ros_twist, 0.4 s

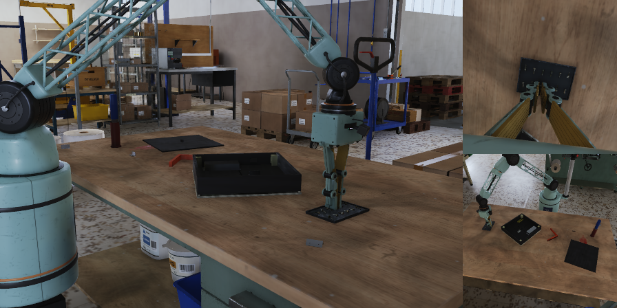R 646 -597 26, 0 0 -100, -100 -3 0, 6. Base. Camera -323 -1336 419, 62 75 -22, 77 -64 0

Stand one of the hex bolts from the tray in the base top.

twist: {linear: {x: -0.003, y: 0.012, z: 0.110}, angular: {x: 0.00, y: -0.01, z: 0.02}}
gripper: {position: 0.000}
cmd_vel: {linear: {x: 0.000, y: 0.000}, angular: {z: 0.000}}
